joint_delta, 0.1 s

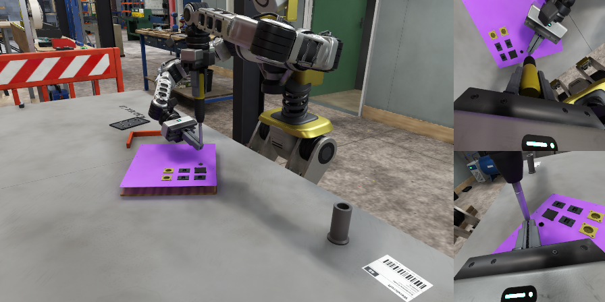R joints 57 38 -85 97 -47 43 -85, 362 29 78, -23 90 -38, 96 26 2, 2. L joints 101 23 -81 109 -77 99 28, 358 38 253, 1 1 -100, -87 -50 -1, 30. Torso joints 365. Base. Camera 836 921 485, -50 -77 -39, -84 55 0

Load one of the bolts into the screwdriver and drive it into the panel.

R506499496498501505514498 L500504500497504498522490 B500500500
